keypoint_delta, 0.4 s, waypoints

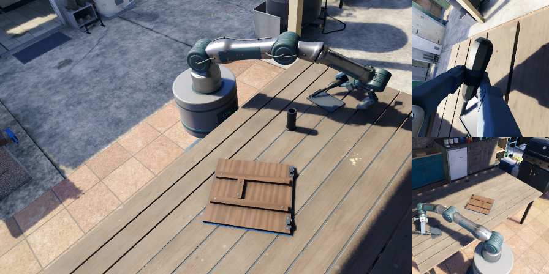R 509 962 1174, -21 60 77, 39 77 -50, 29. Base. Camera 1770, -11 72 69, 99 15 0

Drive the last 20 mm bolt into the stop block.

R485475516538573449514521469
